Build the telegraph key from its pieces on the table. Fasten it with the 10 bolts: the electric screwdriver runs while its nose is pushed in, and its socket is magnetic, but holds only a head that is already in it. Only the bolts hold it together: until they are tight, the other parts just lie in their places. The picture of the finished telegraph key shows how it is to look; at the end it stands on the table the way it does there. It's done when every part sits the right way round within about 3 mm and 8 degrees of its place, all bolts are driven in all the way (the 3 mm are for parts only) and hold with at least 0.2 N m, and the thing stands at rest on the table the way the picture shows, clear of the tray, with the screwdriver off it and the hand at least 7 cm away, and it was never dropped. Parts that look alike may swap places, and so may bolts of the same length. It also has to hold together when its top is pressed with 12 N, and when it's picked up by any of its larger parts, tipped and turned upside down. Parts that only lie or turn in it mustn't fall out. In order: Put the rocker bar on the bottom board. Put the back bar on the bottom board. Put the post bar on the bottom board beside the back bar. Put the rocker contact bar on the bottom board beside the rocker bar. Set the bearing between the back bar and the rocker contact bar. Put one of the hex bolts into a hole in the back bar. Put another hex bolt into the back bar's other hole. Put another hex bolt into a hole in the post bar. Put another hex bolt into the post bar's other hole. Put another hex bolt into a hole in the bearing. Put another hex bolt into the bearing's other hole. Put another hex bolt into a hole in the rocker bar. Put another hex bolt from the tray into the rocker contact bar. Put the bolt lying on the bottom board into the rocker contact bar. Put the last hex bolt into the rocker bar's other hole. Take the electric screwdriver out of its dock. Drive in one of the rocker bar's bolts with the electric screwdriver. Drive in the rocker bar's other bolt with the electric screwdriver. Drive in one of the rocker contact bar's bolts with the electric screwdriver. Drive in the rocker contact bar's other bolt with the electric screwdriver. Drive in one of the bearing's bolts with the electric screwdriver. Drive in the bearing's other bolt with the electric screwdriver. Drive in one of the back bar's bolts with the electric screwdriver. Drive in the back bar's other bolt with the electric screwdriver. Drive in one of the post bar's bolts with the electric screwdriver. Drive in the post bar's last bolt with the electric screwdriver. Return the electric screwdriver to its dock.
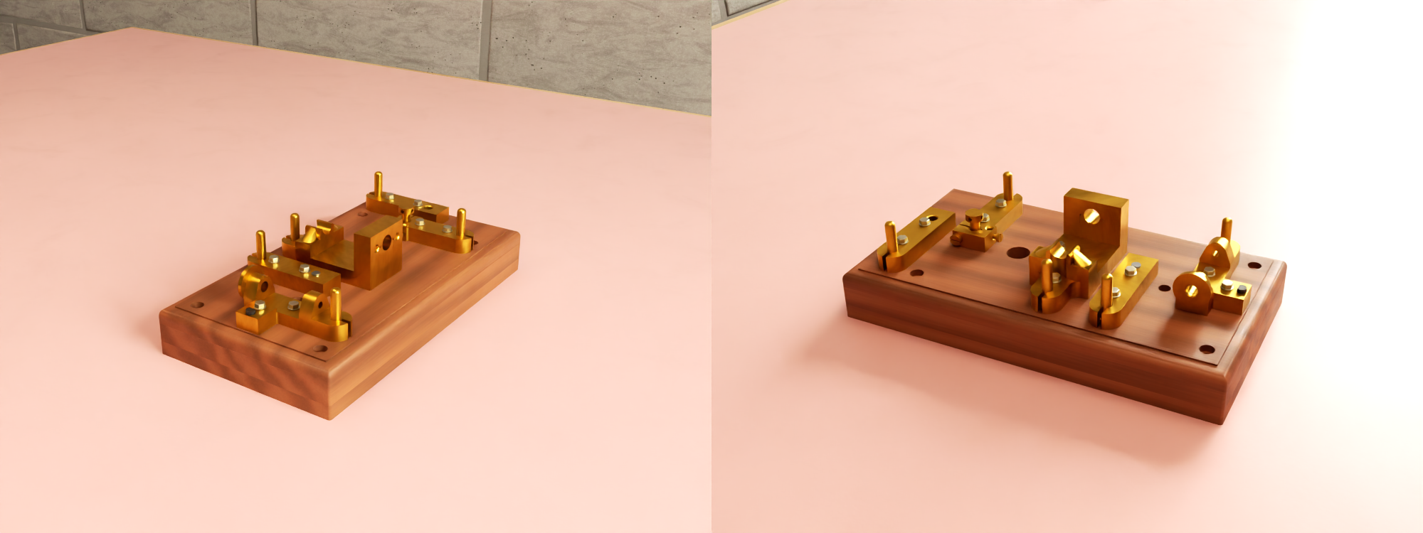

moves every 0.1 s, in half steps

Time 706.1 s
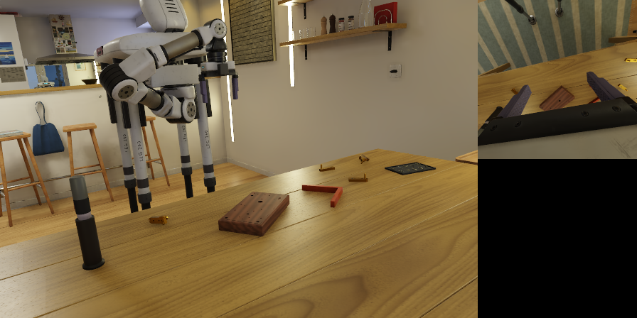C514 R484523554500600500586500552110e410500517

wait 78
R501500501500500500474
R511504503499498499500e503488503
R522508507496496498500e508478506
R532514511494496497500
R545520516493494495500
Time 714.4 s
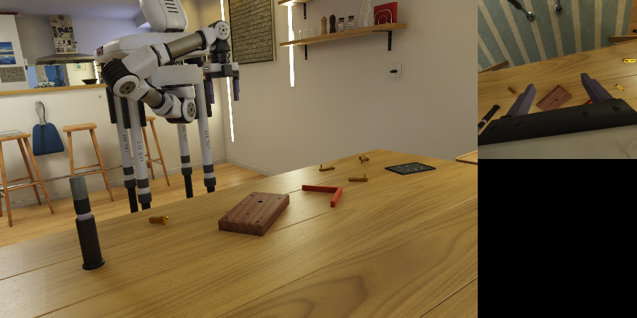C514 R488524555501600497585501553084e412497517

R557524518490490493500
R566528521489488491500
R575530526488488490500e567472499
R582532528486486491500
R587534529486486488500e589486497
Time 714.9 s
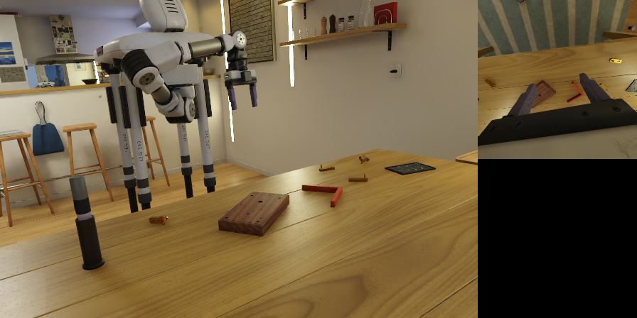C514 R507532561509599487578501562084e430490516

R588536531488486487500e604514489
R588534531488486487500e609524492
R589532532488486487500e600516503
R588532531488486487500e600528506
R588532528488486487500e593528510
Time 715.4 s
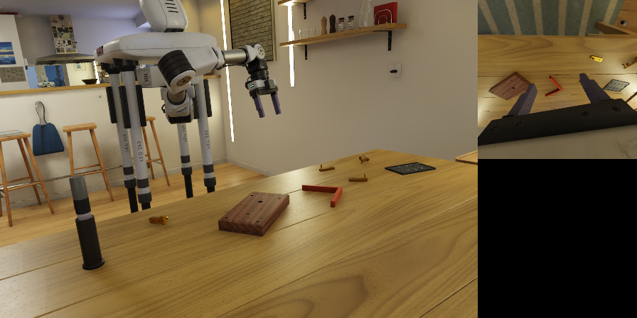C514 R528540569520596479571501571084e458495516

R591532528488486487500
R591532528488486484500
R589532529488486484500e571514524
R587534529489486485500e579544517
R588534531489484485500e574548519
